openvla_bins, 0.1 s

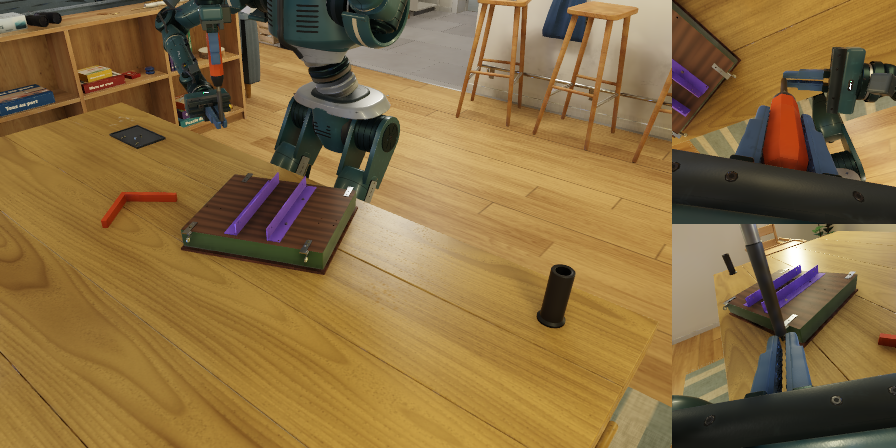R -291 -255 1421, 48 65 -60, -87 26 -42, 6. L -284 -393 1323, -1 85 53, -26 -51 82, 30. Base. Camera 661, 0 -85 -52

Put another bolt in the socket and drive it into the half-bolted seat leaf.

127 128 129 128 128 128 19 128 126 127 128 128 128 2 128 128 128
